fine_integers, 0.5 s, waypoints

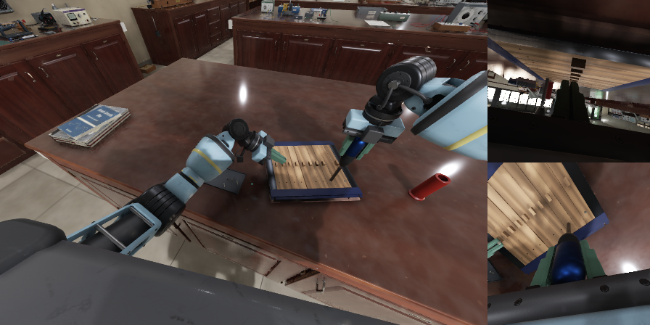R 586 -227 176, 0 0 -100, -17 -99 0, 35. L 619 -43 68, 8 -81 -57, 100 10 0, 2. Base. Head 12 50. Camera 198 16 521, 64 13 -76, 20 -98 0
58612,-22683,17611,-31297,2646,-31,3480,61911,-4300,6799,15491,17065,-8018,192,0,0,0,2020,8658

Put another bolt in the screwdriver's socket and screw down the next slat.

58622,-22769,17115,-31290,2629,-8,2486,61971,-4314,6768,15492,17067,-8021,339,1,2,-1,2013,8656
